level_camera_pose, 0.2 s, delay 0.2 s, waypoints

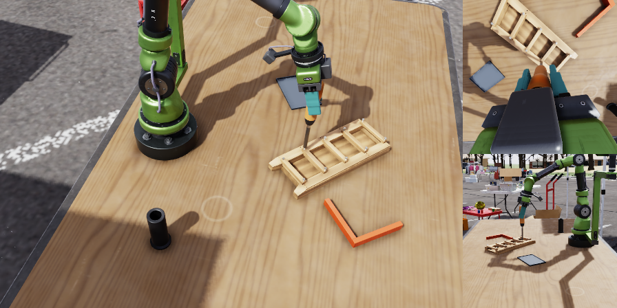R 205 694 792, 25 97 -5, -18 0 -98, 39. Camera 888, 1 74 67, 100 -1 0
R551674448525597495482500402039

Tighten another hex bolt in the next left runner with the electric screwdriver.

R551675448525597495482500402029
